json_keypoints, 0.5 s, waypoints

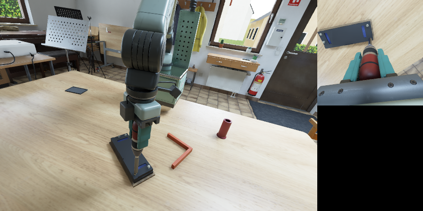R 536 125 186, 0 0 -100, 55 83 0, 35. Camera 804 250 458, -84 -25 -49, -35 93 12
{"arm": {"points": [535.5, 124.7, 306.5, 520.8, 102.0, 186.4, 551.0, 147.4, 186.5]}}

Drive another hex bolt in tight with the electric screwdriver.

{"arm": {"points": [536.7, 123.0, 294.8, 525.2, 104.8, 174.6, 550.1, 141.7, 174.9]}}
